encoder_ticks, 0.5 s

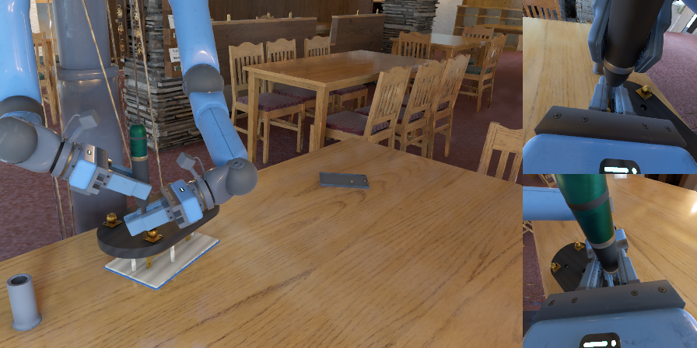R joints 12 7 98 62 -92 107, 526 -108 214, 26 84 -47, 95 -31 -2, 30. L joints -16 29 45 74 -82 76, 521 -127 138, -19 -93 -30, -98 20 1, 14. Torso joints 724. Base. Camera 1291 -403 573, -74 55 -38, 58 81 3
2182,2126,3165,2754,1000,3268,30,1870,2378,2558,2886,1117,2913,14,724,0,0,2048

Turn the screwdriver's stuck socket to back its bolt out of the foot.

2172,2263,2978,2778,812,3119,0,1870,2376,2563,2886,1117,2909,11,724,0,0,2048
